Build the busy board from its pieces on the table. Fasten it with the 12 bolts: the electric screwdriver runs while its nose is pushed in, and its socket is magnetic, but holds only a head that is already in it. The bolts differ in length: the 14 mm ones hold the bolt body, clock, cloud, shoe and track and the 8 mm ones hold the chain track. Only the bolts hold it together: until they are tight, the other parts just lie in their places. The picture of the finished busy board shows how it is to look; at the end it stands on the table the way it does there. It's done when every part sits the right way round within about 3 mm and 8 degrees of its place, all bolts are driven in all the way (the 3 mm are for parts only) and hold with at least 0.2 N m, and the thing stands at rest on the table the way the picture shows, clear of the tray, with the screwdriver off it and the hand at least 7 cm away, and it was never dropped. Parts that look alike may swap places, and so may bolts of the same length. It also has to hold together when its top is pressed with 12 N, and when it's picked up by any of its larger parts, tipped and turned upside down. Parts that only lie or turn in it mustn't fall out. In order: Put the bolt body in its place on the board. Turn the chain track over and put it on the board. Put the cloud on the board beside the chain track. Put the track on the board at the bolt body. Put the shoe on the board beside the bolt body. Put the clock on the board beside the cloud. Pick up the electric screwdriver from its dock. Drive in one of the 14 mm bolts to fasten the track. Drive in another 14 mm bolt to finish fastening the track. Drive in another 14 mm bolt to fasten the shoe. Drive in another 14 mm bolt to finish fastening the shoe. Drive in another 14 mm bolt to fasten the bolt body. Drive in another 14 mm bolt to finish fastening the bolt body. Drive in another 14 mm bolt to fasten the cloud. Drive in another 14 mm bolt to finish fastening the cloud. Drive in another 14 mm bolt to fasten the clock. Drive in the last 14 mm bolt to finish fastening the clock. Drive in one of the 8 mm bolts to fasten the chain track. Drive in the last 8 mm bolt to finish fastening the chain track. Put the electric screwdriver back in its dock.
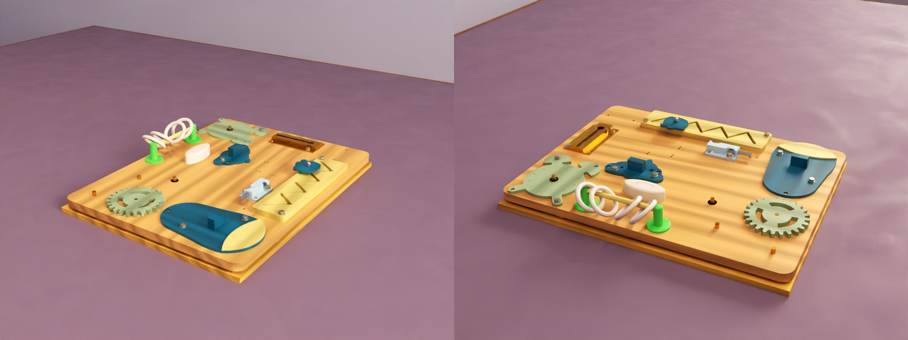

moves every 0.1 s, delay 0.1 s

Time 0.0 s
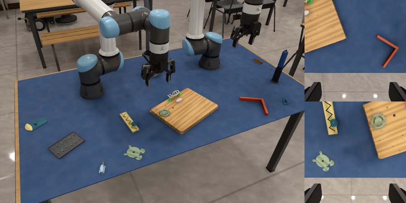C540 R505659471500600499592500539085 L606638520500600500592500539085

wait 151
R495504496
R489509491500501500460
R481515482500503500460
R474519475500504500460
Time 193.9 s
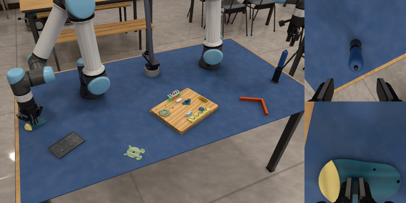C540 R346729485500600500573500568007 L700665587500600500512500599058

R528477489501495500500
R538481485501492500500
R544487483500489500500
R549492482500488499500
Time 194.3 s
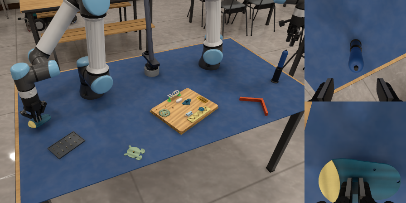C540 R357720480499600500569501573007 L700665587500600500512500599058

R551494483500487499500
R551496486500487499500
R551496488499486499500
R553497489499486498500
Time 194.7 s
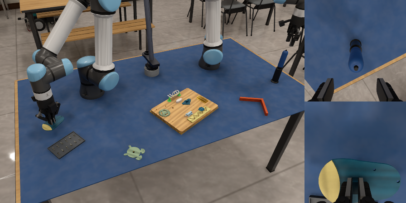C540 R379717472498600501554501584007 L700665587500600500512500599058

R553498490500487498500
R553498494500487499500
R553496497500487499500
R555496499500486499500
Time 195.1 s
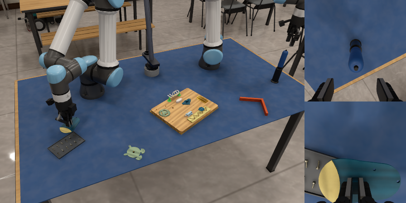C540 R401716468498600500536500593007 L700665587500600500512500599058

R555497501500487499500
R554497505500487498500
R552496507500487498500
R553497510500486499500
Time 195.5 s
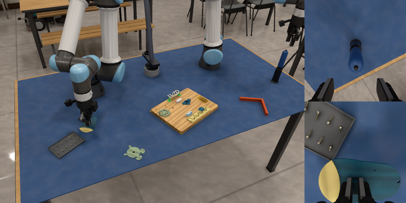C540 R428714469498600500514500599007 L700665587500600500512500599058

R553499512500486499500
R552500511500487498500
R553501508500487498500
R554501507500487499500
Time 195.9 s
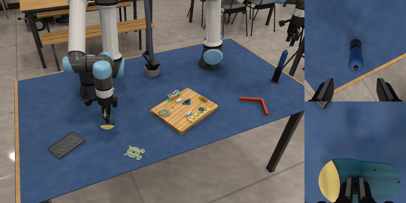C540 R448713472498600499496500600007 L700665587500600500512500599058

R555501506500487499500
R554501505500486499500
R553501504501486498500
R552501505501487498500
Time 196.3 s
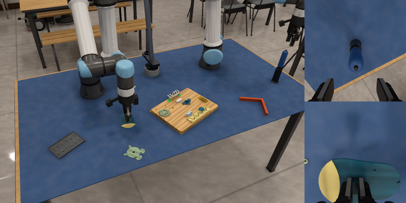C540 R472713475498600499476500597007 L700665587500600500512500599058

R553502506500487499500
R553502506500487499500
R552502506500486499500
R552503508500486498500
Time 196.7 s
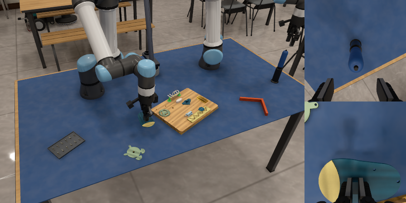C540 R494714477498600500457500591007 L700665587500600500512500599058

R552504510500487498500
R553505511500487499500
R551507511500488499500
R546511512500491499500
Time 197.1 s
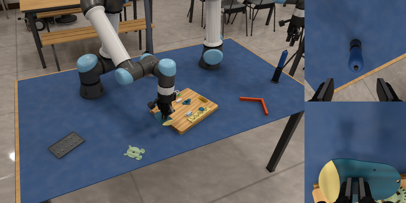C540 R517715480499600499440500580007 L700665587500600500512500599058

R535513511500495499500
R522515507
R509514503
R503510500
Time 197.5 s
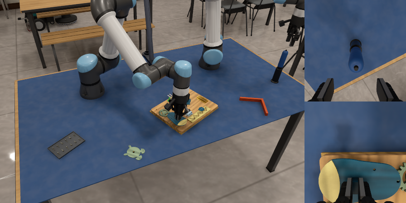C540 R533720484499600499433500574007 L700665587500600500512500599058

R501506500
R500503500
hold
hold
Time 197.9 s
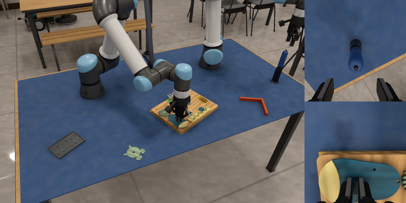C540 R533723485500600499433500574007 L700665587500600500512500599058

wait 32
R502500501
R504501502
R503501502
R501502501
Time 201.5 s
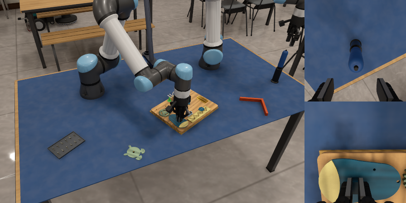C540 R534723485500600499433500574007 L700665587500600500512500599058

R500503500
R500504500
R500504500
R500505500
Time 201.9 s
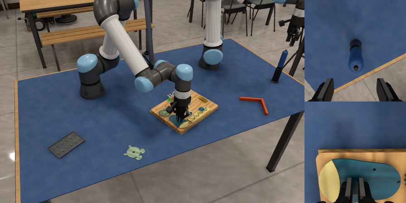C540 R535724485500600499433500574007 L700665587500600500512500599058

R500504500
hold
hold
hold
R500503500
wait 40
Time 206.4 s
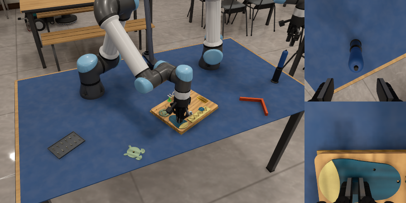C540 R534725485500600499433500574007 L700665587500600500512500599058

R501503501
hold
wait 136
R500503501500500500519
hold
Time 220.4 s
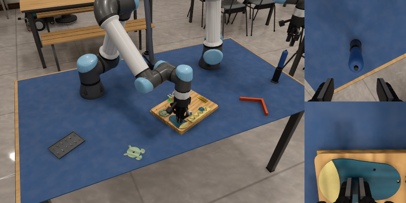C540 R535725485500600499433501574017 L700665587500600500512500599058

R500501501
hold
hold
R499496500
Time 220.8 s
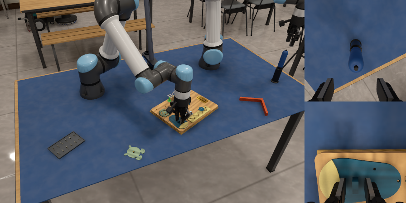C540 R535725485500600499433501574026 L700665587500600500512500599058

R498488499501500500492
R494478494
R487471488
R478472481
